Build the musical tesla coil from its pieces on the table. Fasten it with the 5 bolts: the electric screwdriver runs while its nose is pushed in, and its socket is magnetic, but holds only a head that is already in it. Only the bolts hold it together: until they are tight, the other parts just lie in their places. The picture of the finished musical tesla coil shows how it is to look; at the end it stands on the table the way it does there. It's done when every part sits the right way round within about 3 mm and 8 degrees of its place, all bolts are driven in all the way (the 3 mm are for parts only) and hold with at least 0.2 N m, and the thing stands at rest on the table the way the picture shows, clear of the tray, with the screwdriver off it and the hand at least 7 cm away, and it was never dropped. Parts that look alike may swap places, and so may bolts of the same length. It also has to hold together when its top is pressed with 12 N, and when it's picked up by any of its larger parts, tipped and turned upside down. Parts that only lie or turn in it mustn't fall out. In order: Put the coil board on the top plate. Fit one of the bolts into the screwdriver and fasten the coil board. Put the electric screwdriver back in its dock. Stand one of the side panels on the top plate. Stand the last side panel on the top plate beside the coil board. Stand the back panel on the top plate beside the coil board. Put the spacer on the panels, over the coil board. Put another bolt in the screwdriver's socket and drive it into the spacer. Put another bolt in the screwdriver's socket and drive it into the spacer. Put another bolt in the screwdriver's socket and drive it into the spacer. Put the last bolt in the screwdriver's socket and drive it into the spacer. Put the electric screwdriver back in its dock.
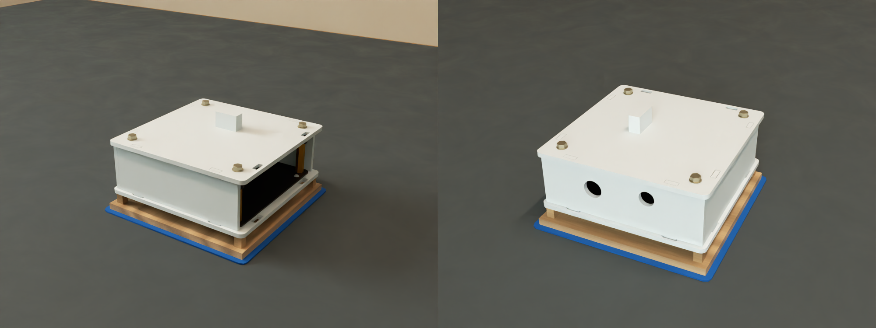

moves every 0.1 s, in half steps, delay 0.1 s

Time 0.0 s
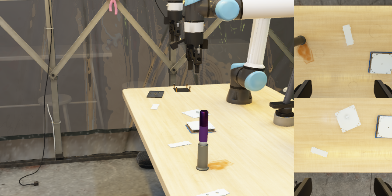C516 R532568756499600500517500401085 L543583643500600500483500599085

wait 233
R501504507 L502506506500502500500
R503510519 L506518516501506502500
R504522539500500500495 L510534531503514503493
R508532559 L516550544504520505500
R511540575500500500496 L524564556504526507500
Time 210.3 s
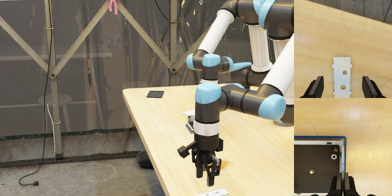C516 R563650685493600498515499401002 L542648536500600501458499591057

R500508503
R501506502
R503506500
R504506499
R506506500
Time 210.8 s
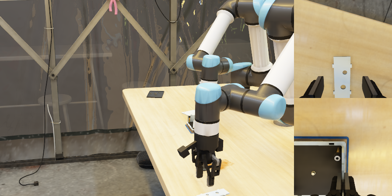C516 R563651686493600498515499401002 L542648536500600501458499591057

R504506499500500497500
R502506499502500493500
R498506501501500492500
R498504501501500492500
R497504500
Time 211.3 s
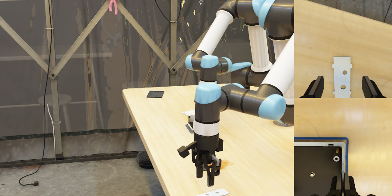C516 R563652685496600499515499401002 L542648536500600501458499591057

R499504498502500496500
R500504500
hold
hold
hold
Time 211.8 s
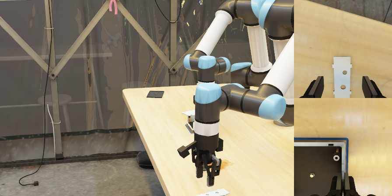C516 R563652685499600499514499401002 L542648536500600501458499591057

hold
R500504500
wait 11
R500504500500500500514
R500504500500500500508
hold
hold
hold
hold
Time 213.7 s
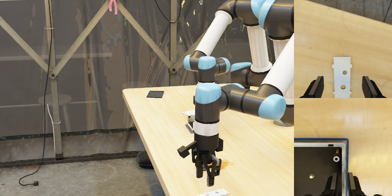C516 R563653685499600499514499401014 L542648536500600501458499591057

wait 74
L500504500500500500497
L500518500500500500507
L500534497500500500505
L500548497
L500548497
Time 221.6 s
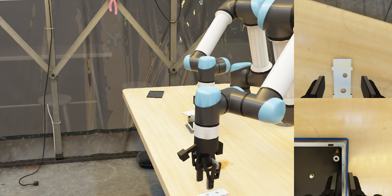C516 R563653685499600499514499401014 L542651536500600501458499591048

L500540500
L500526500
hold
hold
L500500500
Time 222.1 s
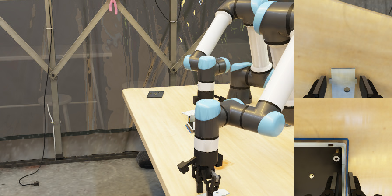C516 R563653685499600499514499401014 L542660536500600501458499591049

hold
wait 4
L500502500
hold
L500504500
L500504500
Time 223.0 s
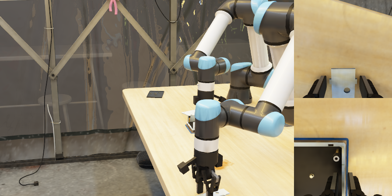C516 R563653685499600499514499401014 L542661536500600501458499591049

L500506500
L500500500
hold
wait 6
L500498500500500500495
hold
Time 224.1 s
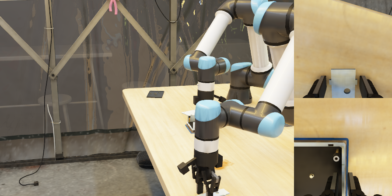C516 R563653685499600499514499401014 L542661536500600501458499591049

hold
hold
L500500500500500500491
hold
hold
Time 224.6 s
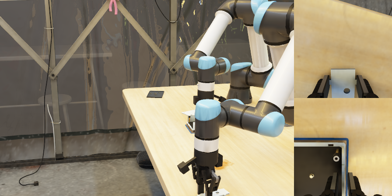C516 R563653685499600499514499401014 L542661536500600501458499591040

L500500500500500500492
hold
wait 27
R500496500 L500496500
R500482500 L500482500
R500466500 L503464503
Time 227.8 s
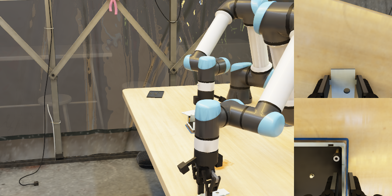C516 R563652685499600499514499401014 L542661536500600501458499591039

R500448500 L510444512501498502500
R498438501496494495500 L521438527504496505500
R497428505486478483500 L537450550508494506500
R495424507474466472508 L551464566509492508500
R495422510464458467500 L558474577511492509500
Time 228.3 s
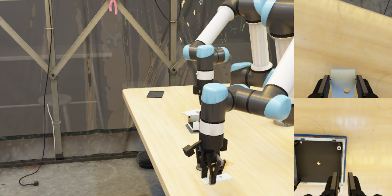C516 R563638686504600495521494403014 L547648542496600503456495589039

R492422512459454467500 L560478580512492511500
R491424511454456471500 L556480581512492511500
R492424509453458472504 L550480586513492510500
R492428509452460475500 L544480589513492510500
R491434508453466479500 L538478594513492510500
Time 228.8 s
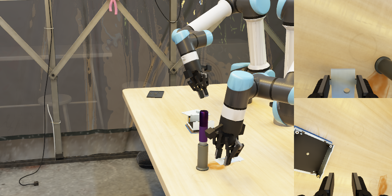C516 R561617689537587467550452428026 L562641564485598512450482585039

R492452506464476483500 L529478596513492510500
R495470504478486490500 L519478597513492510500
R497486503488494495500 L511476599513492510500
L502476598513492510500
L497476598515494511500
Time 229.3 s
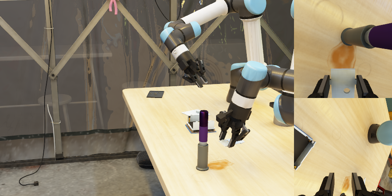C516 R560606690553571454555430455026 L569635590474594521446468578039

L495476599516494510500
L493476600515494508500
L492476599513494510500
L491476600515492511500
L492478599516492510500
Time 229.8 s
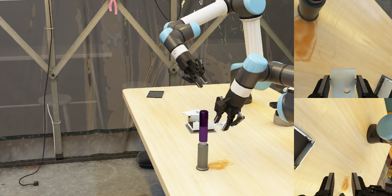C516 R560606690554570454555429456026 L568629617465589530444455569039

L492478599516494510500
L492478602515494511500
L490476603515494511500
L492476602516494510500
L492478602516494510500
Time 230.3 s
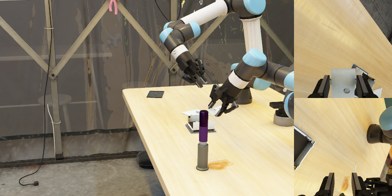C516 R560606690554570454555429456026 L566623645455581537444442559039

L492478602516494510500
L493478593515496508500
R503504497 L494480579514496507500
R511514491 L497486558511498507500
R520524486 L499492535507500505500
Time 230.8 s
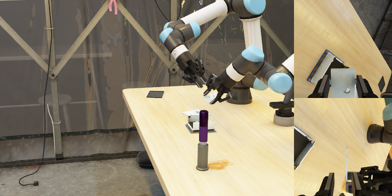C516 R560606690554570454555429456026 L565617670447573544445432548039

R526532481 L499496517504500502500
R527534477500500500500
R524532479
R517522486
R510510494
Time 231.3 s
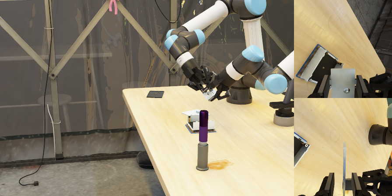C516 R566614685554570454555429456026 L564616674446570546446429545039

hold
hold
hold
hold
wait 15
R500500500500500500490
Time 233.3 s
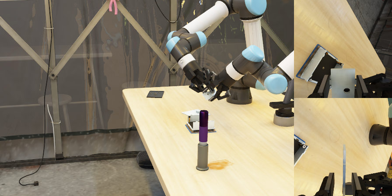C516 R567616684554570454555429456026 L564616674446570546446429545039

R502498499
R503496497500500500484
hold
hold
L498502501
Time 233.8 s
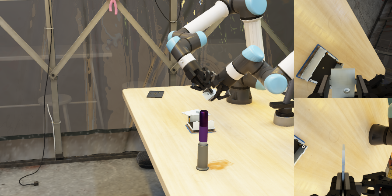C516 R568615684554570454554429455002 L564616674446570546446429545039

hold
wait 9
L498502501500500500521
hold
L500500500
hold
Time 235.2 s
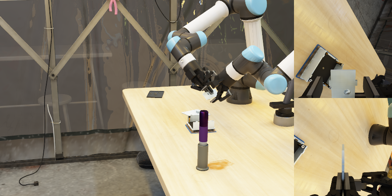C516 R568615684554570454555429456002 L564616675446570546446429545061

hold
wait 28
L505494496
L514482488
L523468478
L530458467499500498500
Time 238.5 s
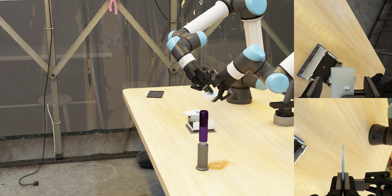C516 R568615684554570454555429456002 L566614673446570546446429545061

L524458448493498495500
L507466425485496489500
R494506502501496507500 L488478413479496484500
R485514507501488517500 L476486404474494482500
R475528516500478531500 L471492401473492481500
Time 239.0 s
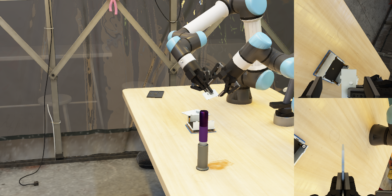C516 R567616684553571455556430456002 L569605657449577539441436550061

R464540523502470546500 L469494403472492479500
R457548526506462553500 L469494403472492479500
R454550529510456555500 L470494400472492482500
R454552532513452555500 L471494398472492482500
R452552533516452552500 L472494400472492482500
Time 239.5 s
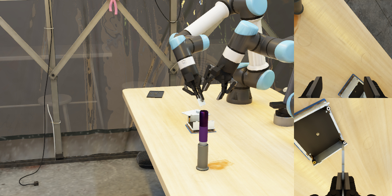C516 R557626690533590471589461478002 L561603630462591515429461558061

R457554529517454548500 L471492401472492482500
R460556527519458541500 L467492399470492483500
R473556518513470528500 L468494404471492485500
R488558508506486513500 L471496414474492485500
R498552501 L477496433480494488500
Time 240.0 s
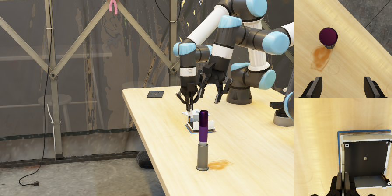C516 R546641697504600492599497513002 L553601603477597490421487560061

R502542499 L483498452484496490500
R502526499 L489500472
L494502490494498500500
L497500497
hold
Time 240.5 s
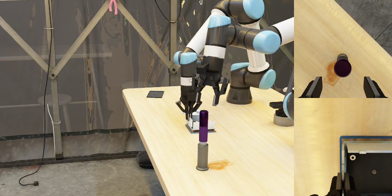C516 R546650697502600492599499514002 L550600592484596479418499558061

L500500500
hold
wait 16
R504502502
R507502502
R504504499
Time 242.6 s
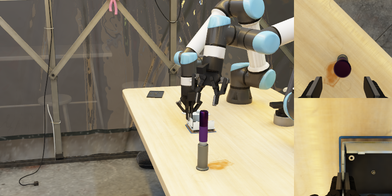C516 R547650698502600492599499514002 L550600592483596478418499558061

R502506499
R500508503
R500506506
hold
R500506506
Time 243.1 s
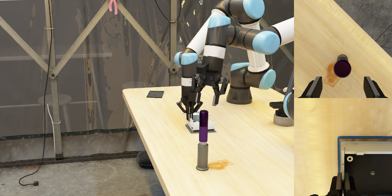C516 R547651698502600492599499514002 L550600592483596478418499558061

R498506504506500500500
R498508501508500501500
R502506499507500502500
R502506499507500502500
R502506499506500500500
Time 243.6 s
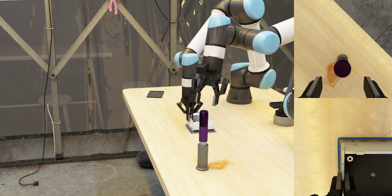C516 R547652698501600497599500514002 L550600592483596478418499558061

R499502498
R500502500503500500500
R501504502
R501506502
R500506500
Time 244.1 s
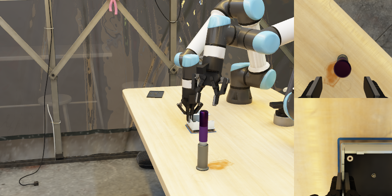C516 R547652697501600499599500514002 L550600592483596478418499558061

hold
hold
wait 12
R500506500500500500514
R500506500500500500508
hold
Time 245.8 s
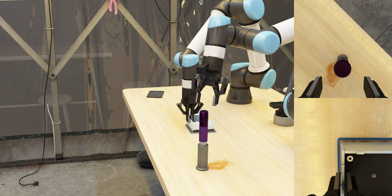C516 R547653697501600499599499514021 L550600592483596478418499558061

hold
hold
hold
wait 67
R500490500
R500476500
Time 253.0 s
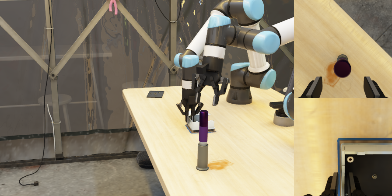C516 R547653697501600499599499514014 L550600592483596478418499558061

R500458500
R503444503
R509450526500494500500
R518474561500486500500
R525494584500480500500
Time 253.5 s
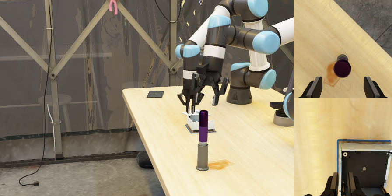C516 R548641702500600499598500517014 L550600592483596478418499558061

R528500592500478500506
R531504595503478500500
R529508596503478500500
R528506597501478502500
R529506596503478500500
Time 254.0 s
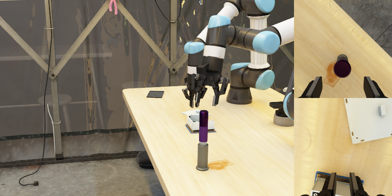C516 R556642727500600499593501537020 L550600592483596478418499558061

R530506590503480500500
R526506580503482500500
R522504563503486500500
R516502544502490499500
R508500525502494499500
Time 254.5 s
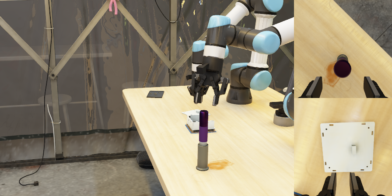C516 R563643748499600499585501552020 L550600592483596478418499558061

R501500510
hold
hold
hold
hold
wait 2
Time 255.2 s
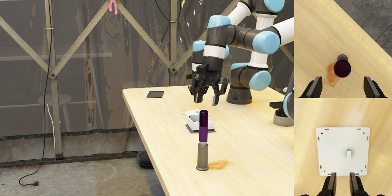C516 R564643750500600500585500553020 L550600592483596478418499558061

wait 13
R500504503
R501514510
R500530518500498500494
R501544526
R500548524
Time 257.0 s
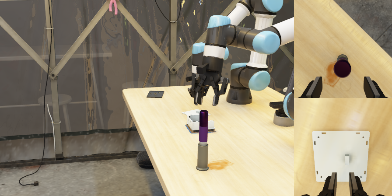C516 R564648753500600500584500554013 L550600592483596478418499558061

R500542516
R501536507
R501528502
R503520500
hold
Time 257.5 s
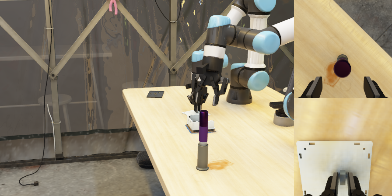C516 R564658756500600500584500554014 L550600592483596478418499558061

R500502500
hold
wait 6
R499502498
R499504498
R500506500
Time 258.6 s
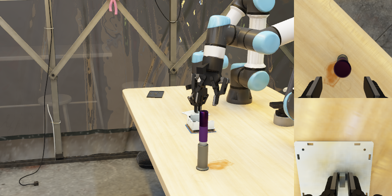C516 R564659756500600500584500554014 L550600592483596478418499558061

R500506500
R500500500
hold
hold
hold
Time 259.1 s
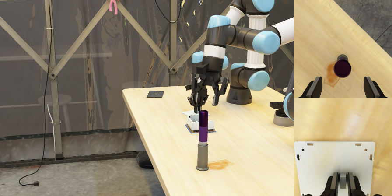C516 R564660756500600500584500554014 L550600592483596478418499558061

hold
hold
R500500500500500500493
R500500500500500500493
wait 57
R500500500500500500503
hold
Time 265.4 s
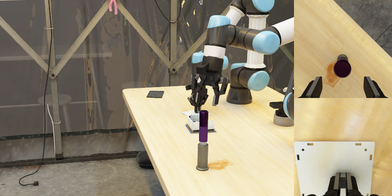C516 R564659756499600500584500554007 L550600592483596478418499558061

hold
hold
hold
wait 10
R500500500500500500490
hold
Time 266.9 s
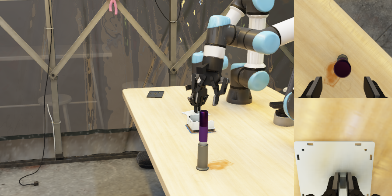C516 R564659756499600500584500554010 L550600592483596478418499558061

hold
hold
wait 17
R500494500
R500482500
R500464497500498500500
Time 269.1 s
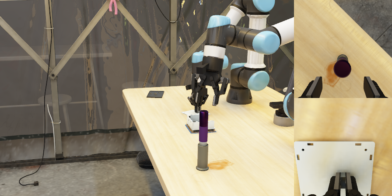C516 R564659756500600500584500554007 L550600592483596478418499558061

R500446494500496500500
R500436482500490500500
R500436463500478500500
R502448443503466500500
R505468425501454502500
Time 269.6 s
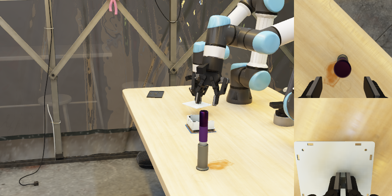C516 R564644750498600500577501564007 L550600592483596478418499558061

R506484411498446501500
R505490404498442501500
R503494405500442503500
R505496407500444503500
R506496405498444501500
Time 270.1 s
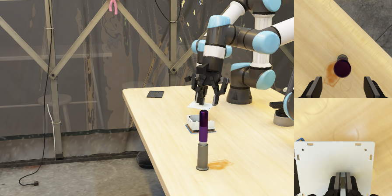C516 R565640725496600501535500594007 L550600592483596478418499558061

R506494408498444501500
R505498417500448503500
R504510431500456503500
R502520453498470501500
R500526479
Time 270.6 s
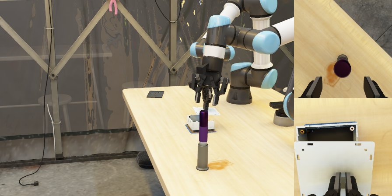C516 R567640704494600501489499599007 L550600592483596478418499558061

R499522496497496500500
hold
hold
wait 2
R500500500
hold
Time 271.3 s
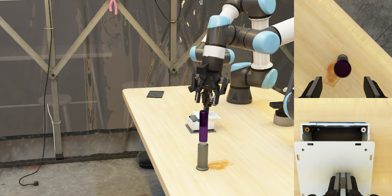C516 R567643702494600499486500599007 L550600592483596478418499558061

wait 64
R489500499493500504500
R477500501485500505500
R472498501483498504500
R473498499484498506500
R484500500
